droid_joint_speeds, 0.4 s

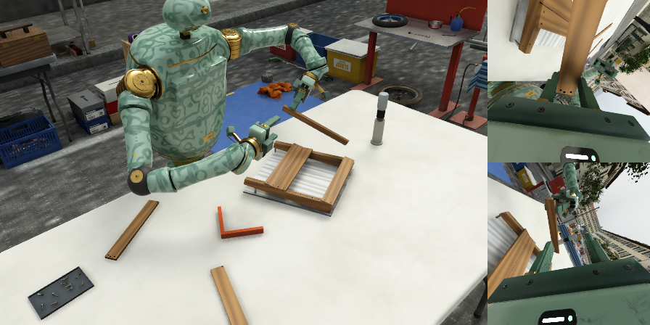R joints 51 39 -45 102 147 -56 44, 492 -34 233, -1 100 1, 18 0 98, 60. L joints 89 73 -89 116 156 -56 58, 435 172 194, -1 -88 -47, 47 -42 78, 37. Torso joints 248. Base. Camera 1123 -991 893, -52 64 -57, 80 59 -6

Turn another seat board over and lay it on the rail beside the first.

[-0.01, -0.01, 0.00, -0.02, 0.01, -0.01, -0.01, 0.46, -0.84, -0.58, 0.80, 0.01, -0.07, 0.53, -0.62, 0.75, 0.004, 0.000, 0.000, 0.000]
